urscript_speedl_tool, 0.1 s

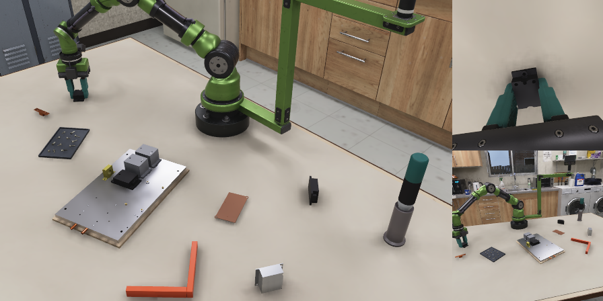R -508 743 1349, -1 100 0, 100 1 9, 34. Camera 757, 0 59 81, 100 0 0

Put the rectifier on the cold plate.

speedl(in_tool([-0.009, -0.001, -0.079, 0.00, 0.00, 0.00]), a=5)
rq_move(255)
